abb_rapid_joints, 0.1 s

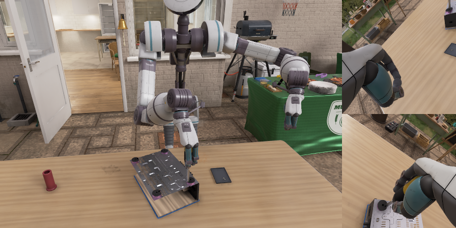R joints 41 8 -19 99 8 -94 20, 744 -93 232, -5 2 -100, 100 0 -5, 24, tips 20 34 153, 34 77 154, 8 80 154. L joints 33 75 -32 111 72 -52 4, 597 423 254, 0 0 -100, -91 42 0, 0, tips 25 -51 133, 28 -66 135, 9 -55 87. Torso joints 559. Base. Camera 1485 -258 782, -90 11 -42, 13 99 -1
T_ROB_R: MoveAbsJ [41.0,7.8,-18.8,99.0,7.5,-94.0,20.4], vmax, fine, tool0;
T_ROB_R: g_MoveTo 23.6;
T_ROB_R: Set_thumb [20.1,34.2,152.7];
T_ROB_R: Set_index [33.7,76.6,154.0];
T_ROB_R: Set_middle [7.6,80.0,153.6];
T_ROB_L: MoveAbsJ [33.2,75.3,-31.7,111.3,72.4,-51.8,4.5], vmax, fine, tool0;
T_ROB_L: g_MoveTo 0.0;
T_ROB_L: Set_thumb [24.6,-50.5,132.9];
T_ROB_L: Set_index [27.8,-65.7,134.8];
T_ROB_L: Set_middle [9.0,-54.6,86.7];
Set_torso [558.9];
Set_base [0.0,0.0,0.0];

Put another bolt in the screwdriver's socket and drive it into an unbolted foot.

T_ROB_R: MoveAbsJ [41.0,7.7,-18.9,98.8,7.4,-94.0,20.4], vmax, fine, tool0;
T_ROB_R: g_MoveTo 8.6;
T_ROB_R: Set_thumb [22.9,66.2,141.7];
T_ROB_R: Set_index [31.3,63.4,149.5];
T_ROB_R: Set_middle [8.0,63.1,146.3];
T_ROB_L: Set_thumb [24.7,-51.4,132.0];
T_ROB_L: Set_index [27.7,-65.0,133.9];
T_ROB_L: Set_middle [9.0,-54.7,86.8];
Set_base [0.0,0.2,0.0];
